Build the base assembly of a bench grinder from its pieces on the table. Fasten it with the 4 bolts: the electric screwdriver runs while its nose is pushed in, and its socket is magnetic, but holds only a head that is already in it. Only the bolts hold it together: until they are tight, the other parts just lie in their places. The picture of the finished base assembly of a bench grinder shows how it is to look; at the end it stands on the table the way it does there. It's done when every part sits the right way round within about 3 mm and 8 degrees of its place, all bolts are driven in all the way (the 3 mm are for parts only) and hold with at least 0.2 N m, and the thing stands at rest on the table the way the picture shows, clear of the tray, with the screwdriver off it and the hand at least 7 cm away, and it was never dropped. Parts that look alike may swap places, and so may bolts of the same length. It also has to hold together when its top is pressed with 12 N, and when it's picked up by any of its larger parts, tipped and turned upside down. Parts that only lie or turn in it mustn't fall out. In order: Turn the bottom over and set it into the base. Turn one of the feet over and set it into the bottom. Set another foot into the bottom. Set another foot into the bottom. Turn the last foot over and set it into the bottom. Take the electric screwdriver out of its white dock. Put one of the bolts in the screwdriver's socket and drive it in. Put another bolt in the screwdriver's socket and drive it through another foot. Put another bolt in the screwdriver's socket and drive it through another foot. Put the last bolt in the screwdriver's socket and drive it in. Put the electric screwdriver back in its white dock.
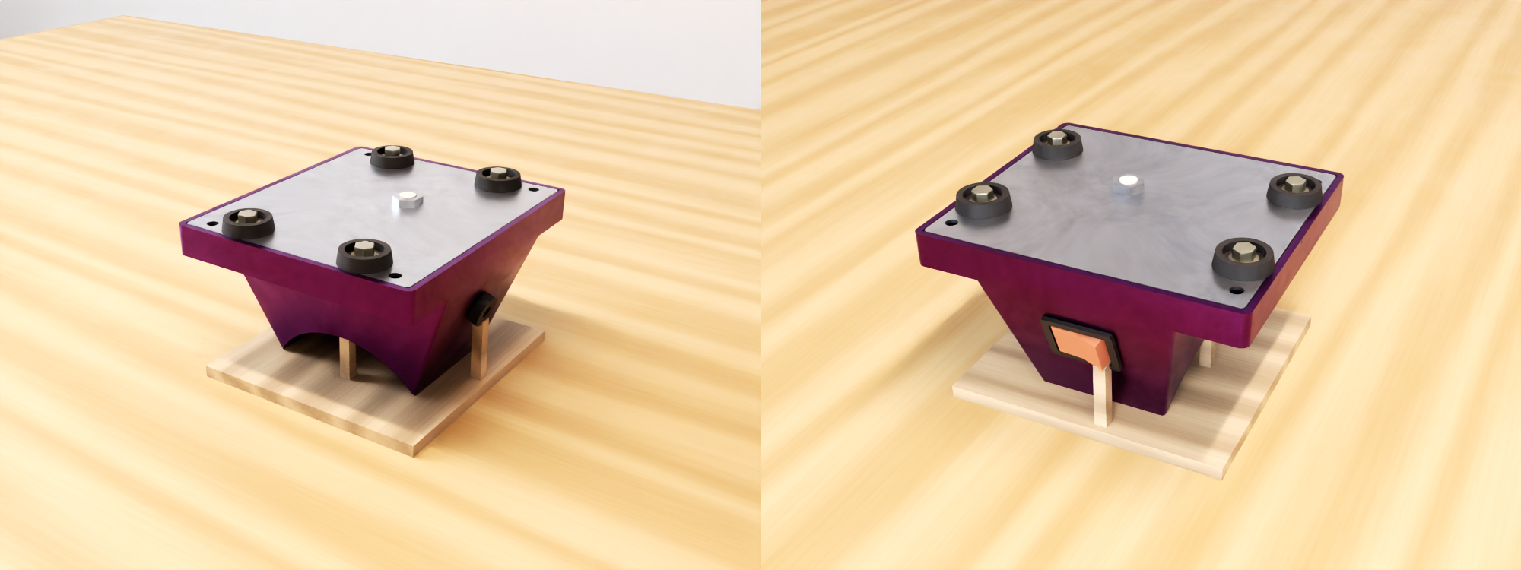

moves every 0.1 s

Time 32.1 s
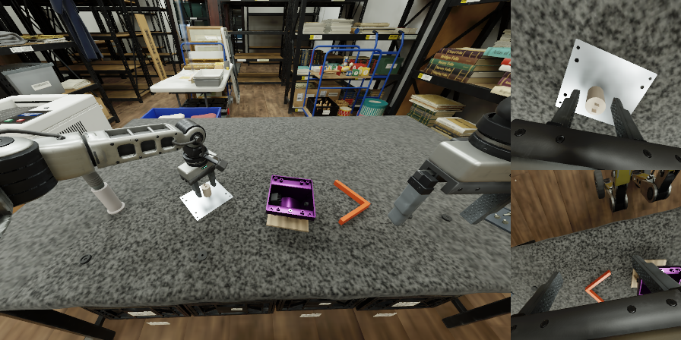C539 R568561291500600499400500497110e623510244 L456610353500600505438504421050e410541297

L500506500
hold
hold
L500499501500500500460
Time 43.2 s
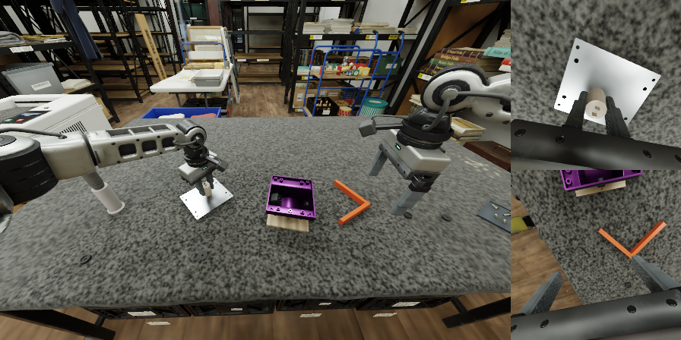C539 R570574319500600500513500599110e618518265 L456609353500600505438504421027e410540297

L500483499501499499500
L502482498500497497500
L504484495499494494500
L506486493499491491500
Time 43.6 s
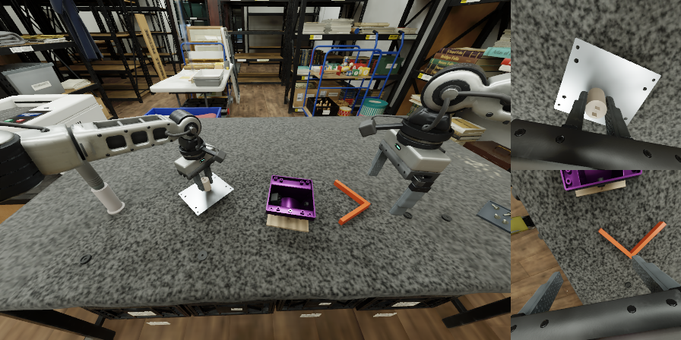C539 R570574319499600500513500599110e618519265 L457602352506600505444508417027e407537296

R494500499500501503500 L508489490499488488500
R486500499500501508500 L509490488498485485500
R474501499499502517500 L510490488497484484500
R462502499498503525500 L511490488496484484500
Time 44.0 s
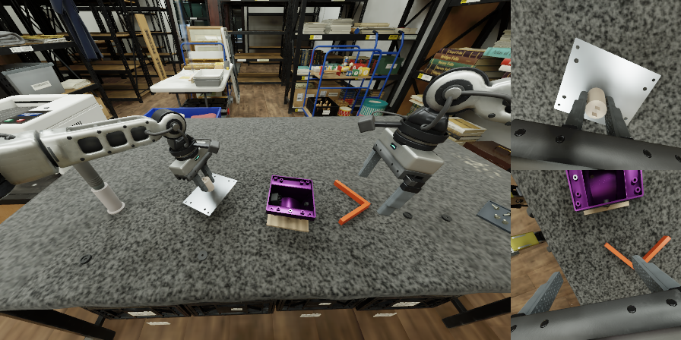C539 R561575318481598499515504599110e619520265 L462598347527596506467515407027e400539291

R451501498497504532500 L512490487495484484500
R442498497497504538460 L511490487494485484500
R439496496497504540460e503515497 L510490487493486484500
R441496496496504540460 L510489487492486484500e485505486
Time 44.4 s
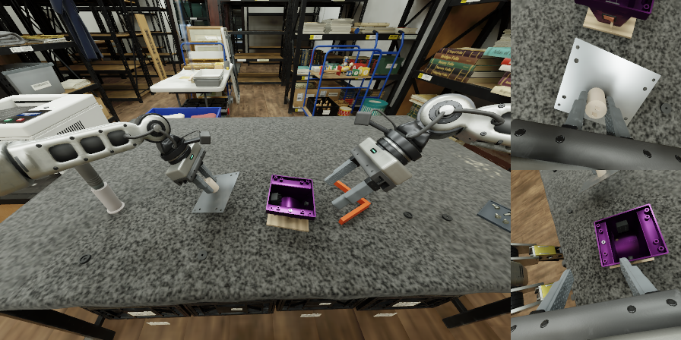C539 R537573317433574497515518597069e620525264 L466593341548588506492511401027e393541285

R441495496495503540460 L509489486492486484500
R442494497495503541463 L509489487491487484500
R445495498494503539500 L509490487490488484500
R449495499495502535500 L509489488489488484500
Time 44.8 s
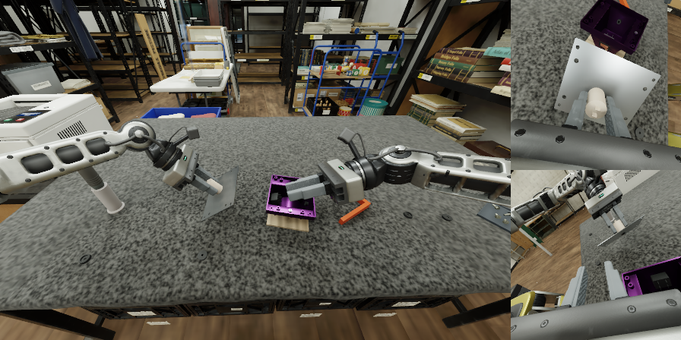C539 R512571316403525496504532595028e618537270 L470588335566575506513496401027e387544279

R455495498496502528500 L509489487488488484500
R463496499497502520500 L509488486488489484500
R472498499499501511500 L509488486487490484500
R479500499500500505500 L509489487487491484500
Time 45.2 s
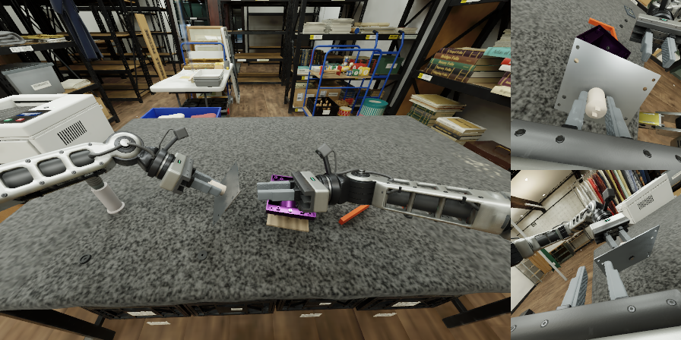C539 R498570315400501497497536593028e611552277 L475584330582558505525472407027e383547273

R486500500 L509489487486492484500
R492499501500500500500 L509489487485493484500
R496499500 L509488487485493484500
R499500500 L508488487485494484500
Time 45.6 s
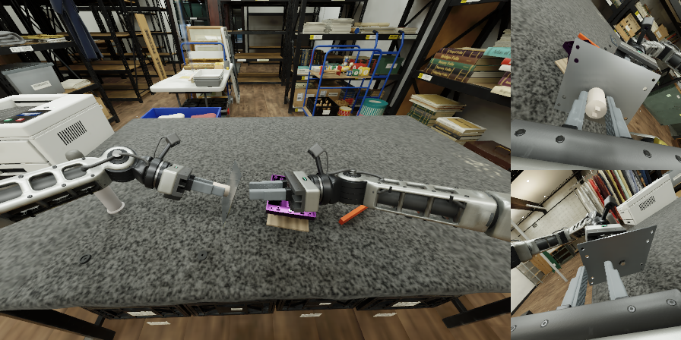C539 R494570316400500497497536593028e608554279 L478579324593538505526447419027e380552268

L508487487485495484500
L509488487484496484500
L508488487484497484500
L507488488484498485500
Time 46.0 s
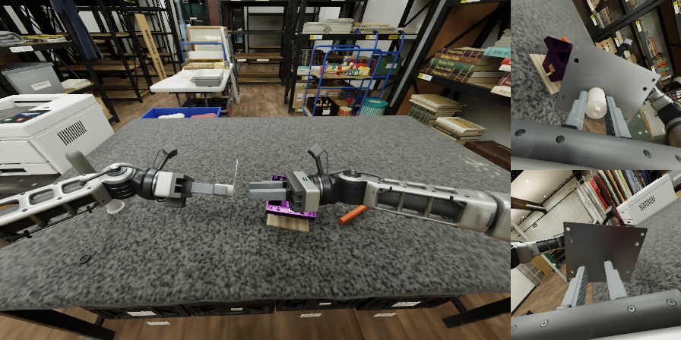C539 R494570316400500497497536593028e608554279 L482573318599515504514424437027e379556264

L506490489486499487500
L505491490489500488500
L504493493492500492500
L502496496495500495500
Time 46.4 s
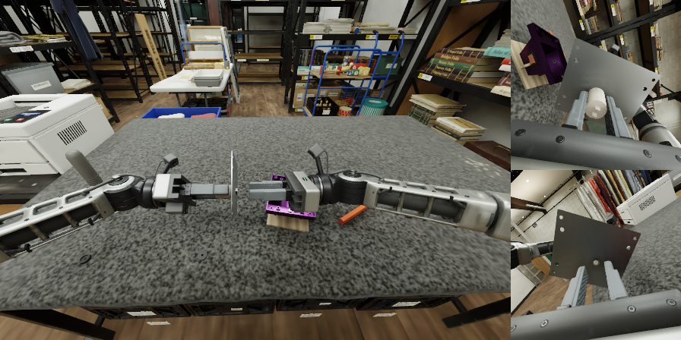C539 R494570316400500497497536593028e608554279 L484570315600502503503414449027e380560261

L501498498
hold
hold
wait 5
R498500499
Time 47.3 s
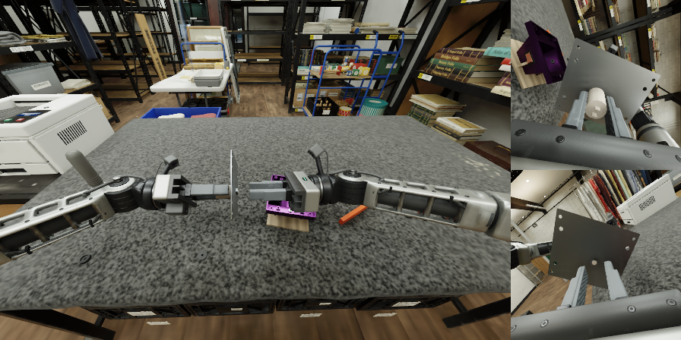C539 R494570316400500497497536593028e608554279 L484570315600500503502413450027e380561261

R494500498
R490499498
R488499497
R488499498
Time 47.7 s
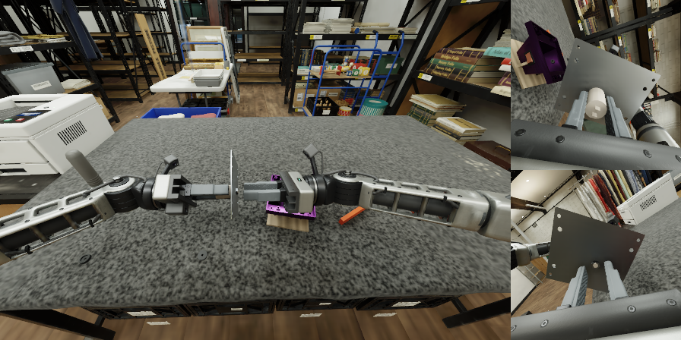C539 R491570315400500497497536593028e607555281 L484570315600500503502413450027e380561261

R490500499
R492500500
R495500500
R498500500
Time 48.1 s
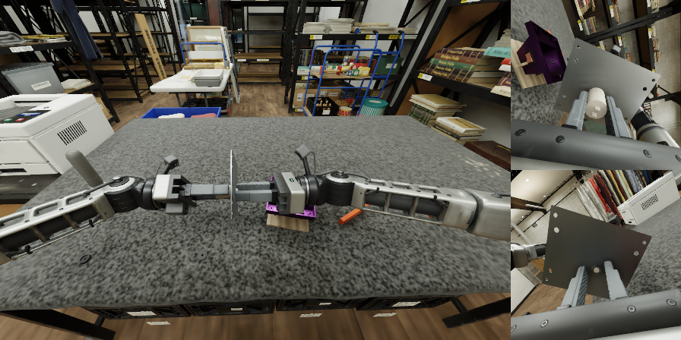C539 R487570315400500497497536593028e604556283 L484570315600500503502413450027e380561261

R499500500
R499500500500500499472
hold
hold
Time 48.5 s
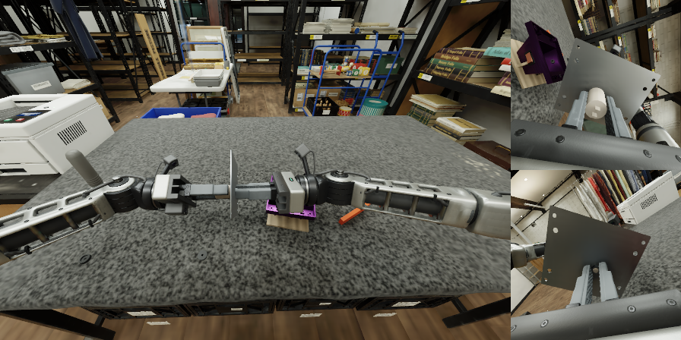C539 R487570315400501497498536593012e604555283 L484570315600500503502413450027e380561261

hold
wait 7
L501500500500500500525
hold
hold
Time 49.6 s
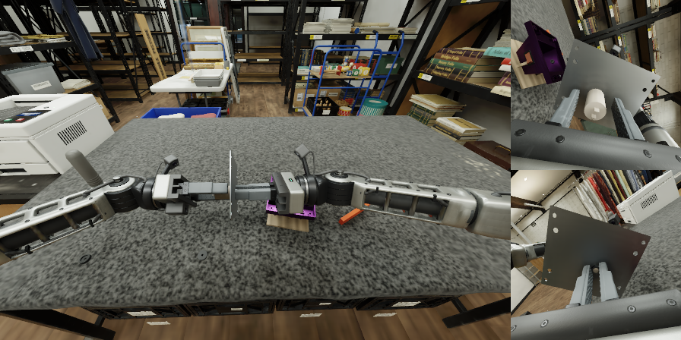C539 R487570315400501497497536593012e604555283 L484570315600500503502413450052e380561261

hold
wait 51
L499500500
R502499500 L495500500
R504499500 L489499500
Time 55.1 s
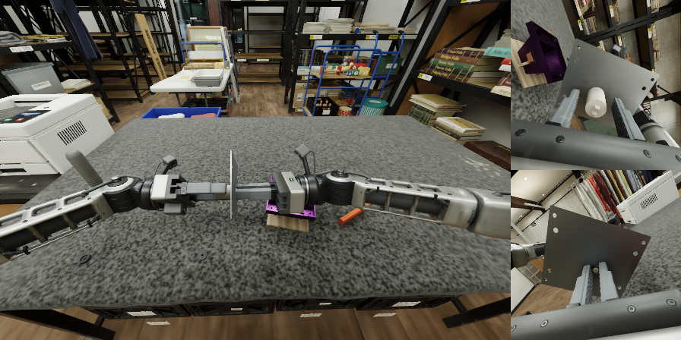C539 R487570315400501497498536593012e604555283 L482570315600500503502413450052e379561260

R507500501501500499500 L481499499e493491491
R510500502502500497500 L474501499
R513501504504499493500 L468502499502500502500
R514502506506499488500 L467505498504500505484
